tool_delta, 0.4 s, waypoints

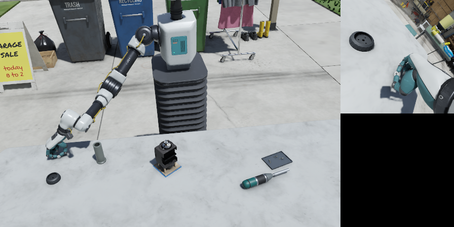R -611 985 1056, 0 100 0, -93 0 -36, 4, tips 17 33 106, 18 59 108, 7 45 65, -10 42 58, -21 41 53. Base. Camera 1750, -3 58 81, 100 6 0

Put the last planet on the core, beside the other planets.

R563397403501500450496t500503498i501496498m500500500r500499500l500500500
